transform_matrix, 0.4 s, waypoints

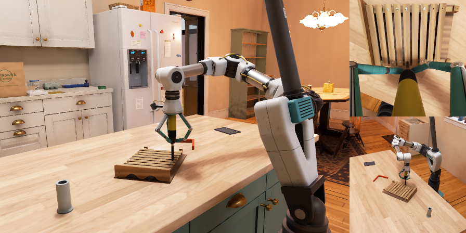R 517 84 97, 1 -1 -100, -2 -100 1, 20, tips 0 -17 166, 16 7 166, -13 7 166. Base. Camera -239 854 446, 68 -70 -20, -72 -69 -1
matrix: 1.000 -0.022 0.008 0.517 -0.022 -1.000 -0.007 0.084 0.008 0.007 -1.000 0.097; gripper: 0.020; thumb: 0.000 -0.017 0.166; index: 0.016 0.007 0.166; middle: -0.013 0.007 0.166
base: 0.000 0.000 0.000

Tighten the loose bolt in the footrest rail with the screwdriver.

matrix: 1.000 -0.013 0.007 0.517 -0.013 -1.000 -0.013 0.084 0.007 0.013 -1.000 0.094; gripper: 0.005; thumb: 0.000 0.005 0.152; index: -0.012 -0.010 0.142; middle: 0.006 -0.004 0.151
base: 0.000 -0.001 0.000
